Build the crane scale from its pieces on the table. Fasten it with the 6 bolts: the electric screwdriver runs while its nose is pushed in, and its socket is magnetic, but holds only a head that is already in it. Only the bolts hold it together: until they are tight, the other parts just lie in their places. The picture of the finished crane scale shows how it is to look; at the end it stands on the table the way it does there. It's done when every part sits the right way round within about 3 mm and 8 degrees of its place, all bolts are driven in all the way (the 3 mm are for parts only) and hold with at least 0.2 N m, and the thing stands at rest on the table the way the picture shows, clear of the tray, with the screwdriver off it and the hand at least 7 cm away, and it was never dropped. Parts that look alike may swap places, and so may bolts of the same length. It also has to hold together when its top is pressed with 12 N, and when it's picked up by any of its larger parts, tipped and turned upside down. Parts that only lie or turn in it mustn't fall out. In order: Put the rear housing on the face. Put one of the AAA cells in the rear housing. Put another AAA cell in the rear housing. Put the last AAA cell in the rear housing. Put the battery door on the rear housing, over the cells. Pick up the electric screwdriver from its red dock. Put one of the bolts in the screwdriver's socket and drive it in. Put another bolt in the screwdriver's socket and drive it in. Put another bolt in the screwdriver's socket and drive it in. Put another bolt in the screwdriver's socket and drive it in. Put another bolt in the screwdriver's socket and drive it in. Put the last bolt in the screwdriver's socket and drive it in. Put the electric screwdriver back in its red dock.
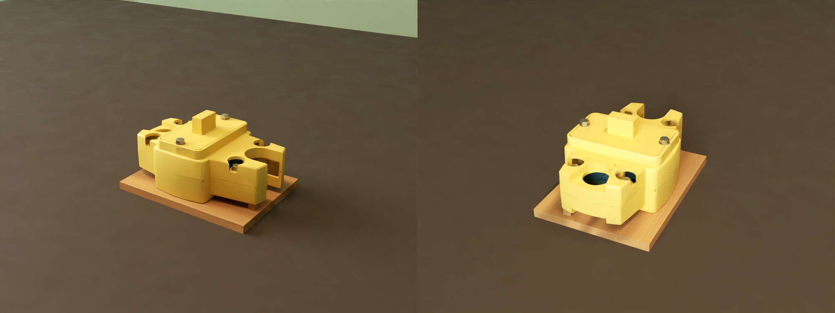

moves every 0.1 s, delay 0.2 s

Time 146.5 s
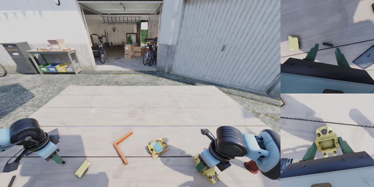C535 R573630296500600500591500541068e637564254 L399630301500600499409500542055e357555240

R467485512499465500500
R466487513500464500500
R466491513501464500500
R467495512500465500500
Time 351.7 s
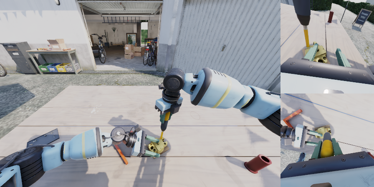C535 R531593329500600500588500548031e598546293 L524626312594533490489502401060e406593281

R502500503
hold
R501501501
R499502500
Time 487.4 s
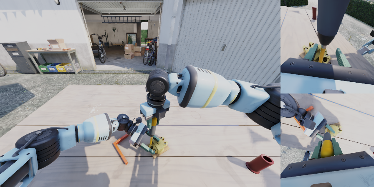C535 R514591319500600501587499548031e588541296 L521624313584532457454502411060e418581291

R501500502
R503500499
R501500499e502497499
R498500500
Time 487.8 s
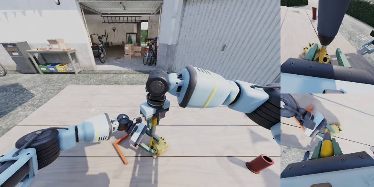C535 R515591320500600500587500548031e588541296 L521624313584532457454502411060e418581291

R499501502
R502501502
hold
R500501501
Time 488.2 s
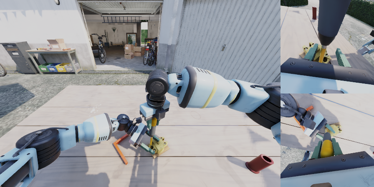C535 R515591320500600500588500548031e588541297 L521624313584532457454502411060e418582291

R499502500
R500503500
R500504500
R501505501
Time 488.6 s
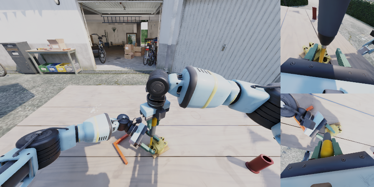C535 R515591320500600501588499548031e588541297 L521624313584532457454502411060e418582291

R500504501
hold
hold
hold
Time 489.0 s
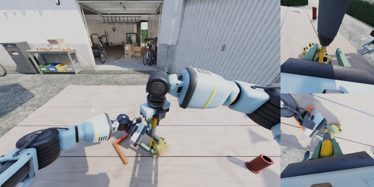C535 R514592320500600500588499548031e588541297 L521624313584532457454502411060e418582291

hold
R500504500
hold
hold
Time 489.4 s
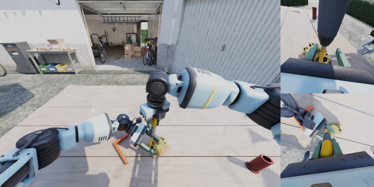C535 R514592320501600501588499548031e588541297 L521624313584532457454502411060e418582291

hold
hold
hold
hold
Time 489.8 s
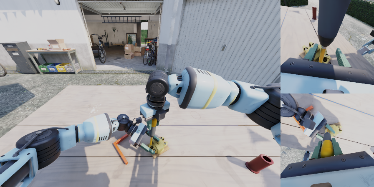C535 R514592320501600501587499548031e588541297 L521624313584532457454502411060e418582291

hold
R500503501
hold
hold
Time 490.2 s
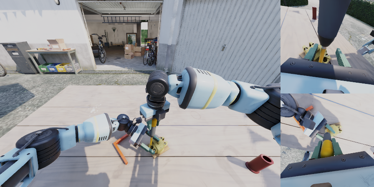C535 R514592320501600501587499548031e588541297 L521624313584532457454502411060e418582291

R500504501
R500505501
hold
hold
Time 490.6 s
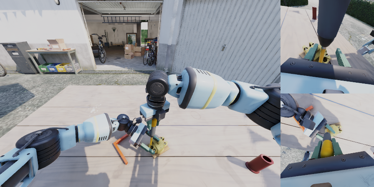C535 R514592320501600500588499548031e588542297 L521624313584532457454502411060e418582291

R501505500
hold
hold
R500504501
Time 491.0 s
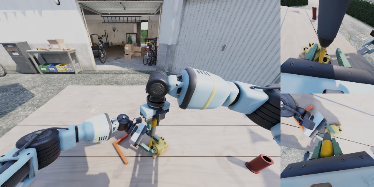C535 R515592320500600501587499548031e588542297 L521624313584532457454502411060e418582291

hold
R500505501
hold
hold
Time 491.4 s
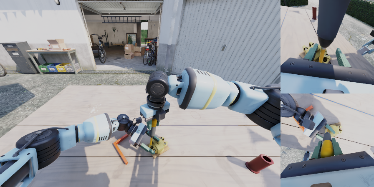C535 R515593320500600500587499548031e588542297 L521624313584532457454502411060e418582291

hold
R500505500
hold
R501505501
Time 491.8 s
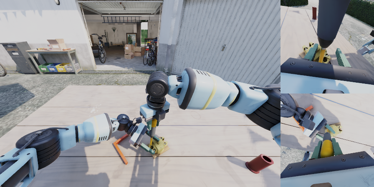C535 R514593320500600501588499548031e588542297 L521624313584532457454502411060e418582291

R501505501
hold
hold
R500505501
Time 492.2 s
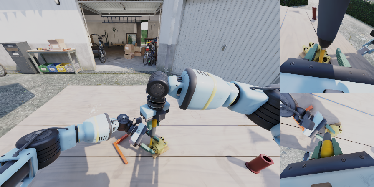C535 R515593320500600501587500548031e588542297 L521624313584532457454502411060e418582291

hold
hold
R500505500
hold
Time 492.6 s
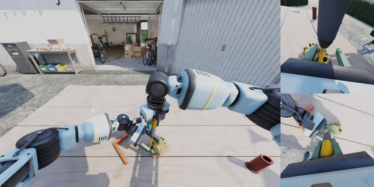C535 R515593320500600500587499548031e588542297 L521624313584532457454502411060e418582291

hold
R501505501
hold
hold
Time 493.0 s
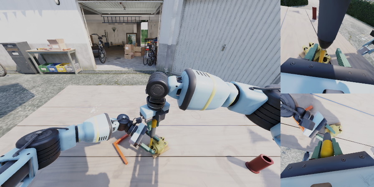C535 R515593320500600501587499549031e588542297 L521624313584532457454502411060e418582291

hold
hold
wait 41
R500502500
R500497500
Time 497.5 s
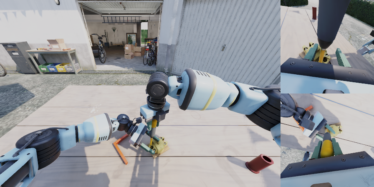C535 R515593320500600501587499548031e588542297 L521624313584532457454502411060e418582291

R500489501
R500478501
R500466501e498481498
R500464500 Le500501501
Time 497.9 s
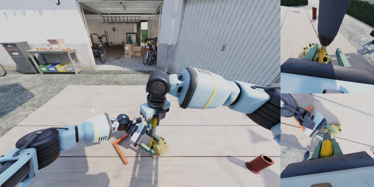C535 R515588320500600500588500548031e588540296 L521624313584532457454502411060e418582291

R500465500e498480497 L499504499
R500467500 L498499499e497498502
R499468501e496482497 L493494502
R500482500 L483492505500499502500
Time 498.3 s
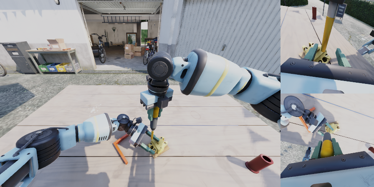C535 R515573320500600501587500548031e586532295 L520624313584533457454501411060e418581291

R499485500 L471487511501497503500
R499495500 L460490511502496505500
L452492511503494506503
L448493512503492507500e459477487
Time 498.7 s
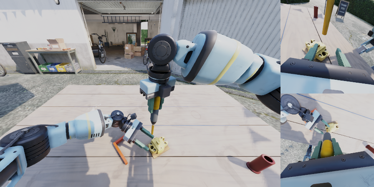C535 R514566319500600500587499548031e585528294 L509619316584538460457500410060e407575289

L448495510503492508495
L447496509503491509500
L447498507502491509493
L448497507502491509500
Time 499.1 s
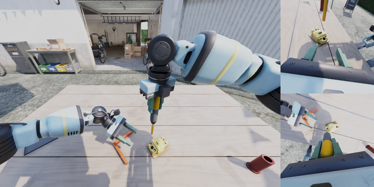C535 R514566320500600500588500548031e585528294 L486617320583550474470500405056e389566282

L447498507502490510500e470478478
L446499506502490511500
L447500506502490511496
L446500506501490511500
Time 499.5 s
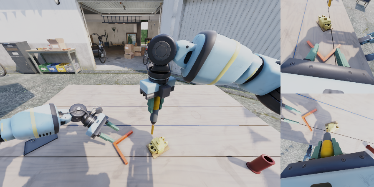C535 R514566319500600500588500548031e585528294 L462615323577562488484500401055e376557271

L445501505501490511500
L445501504500490511500e483487476
L444502504500489511496
L445502504500489511500
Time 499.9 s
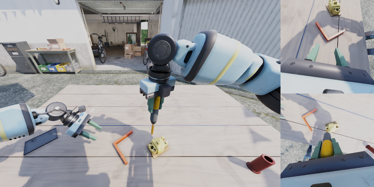C535 R514566319500600500588500548031e585528294 L438616325567574500500500400051e367552260

L444503503499489512500
L445503503498489512500e492492484
L445503502497489512497
L444503502497489512507
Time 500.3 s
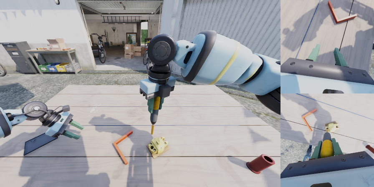C535 R514566320500600500588500548031e585528294 L414617327553585509517500401047e362549251

L443505501497489511500
L443505501497489511500
L444506501496489512496
L445506502496488512500e500496501
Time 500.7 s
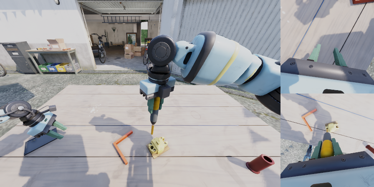C535 R514567320500600500588500548031e585528295 L389619327536593512534499406044e360549246

L445507501495488511497
L445508500494489511500
L444510499494489511500
L445512499494489510500
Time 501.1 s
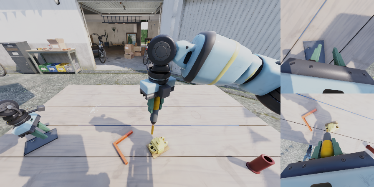C535 R514566320500600500588499548031e585528294 L364622327518598510550499413038e360548248

L449515499494489509496
L458518499494491508500
L469518499496494507500
L483515500498497504500
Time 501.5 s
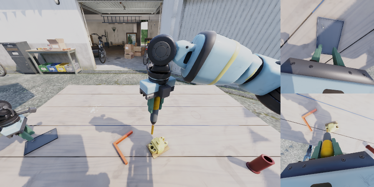C535 R514566320500600500588499548031e585528294 L342628326504600502563499423034e364551256

L493511500499498502500
hold
hold
hold
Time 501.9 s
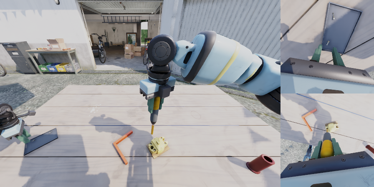C535 R514566320500600500588499548031e585528294 L337632326500600500566500425034e366553259

hold
L500501500
hold
L500500500
hold
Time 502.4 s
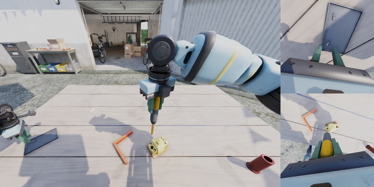C535 R514566320500600500588500548031e585528294 L337633326500600500566500425034e366553259

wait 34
L500501500500500500487
L501503500
L501505500
L501506500500500500490
L501506500
